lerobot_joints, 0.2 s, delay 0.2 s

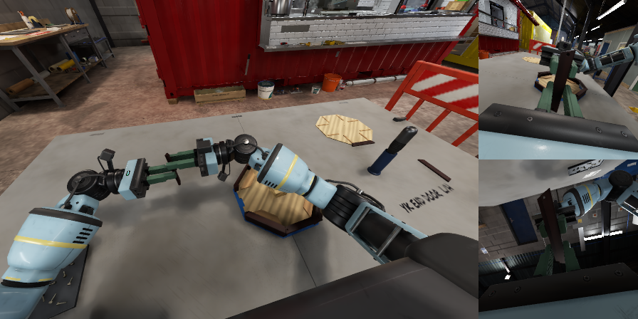R joints 80 18 -53 83 -56 44 -70, 551 86 198, 0 100 -1, -100 0 0, 20. L joints 64 29 -29 84 -55 69 -76, 551 98 159, 0 -100 0, -100 0 0, 20. Torso joints 371. Base. Head -14 45. Camera 206 -20 515, 69 -17 -71, -24 -97 0
{"right_j1.pos": 79.5, "right_j2.pos": 17.7, "right_j3.pos": -52.6, "right_j4.pos": 83.5, "right_j5.pos": -56.3, "right_j6.pos": 44.1, "right_j7.pos": -70.0, "right_grip.pos": 19, "left_j1.pos": 64.4, "left_j2.pos": 29.5, "left_j3.pos": -28.9, "left_j4.pos": 83.9, "left_j5.pos": -55.0, "left_j6.pos": 68.7, "left_j7.pos": -76.2, "left_grip.pos": 18, "t1.pos": 370.7, "forward.pos": 0.0, "left.pos": 0.0, "turn_left.pos": 0.0, "pan.pos": -14.1, "tilt.pos": 44.9}

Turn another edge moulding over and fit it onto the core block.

{"right_j1.pos": 79.5, "right_j2.pos": 17.7, "right_j3.pos": -52.6, "right_j4.pos": 83.5, "right_j5.pos": -56.3, "right_j6.pos": 44.2, "right_j7.pos": -70.0, "right_grip.pos": 11, "left_j1.pos": 64.5, "left_j2.pos": 29.3, "left_j3.pos": -29.0, "left_j4.pos": 83.7, "left_j5.pos": -55.0, "left_j6.pos": 68.8, "left_j7.pos": -76.3, "left_grip.pos": 32, "t1.pos": 370.7, "forward.pos": -0.2, "left.pos": 0.1, "turn_left.pos": 0.0, "pan.pos": -14.1, "tilt.pos": 44.9}
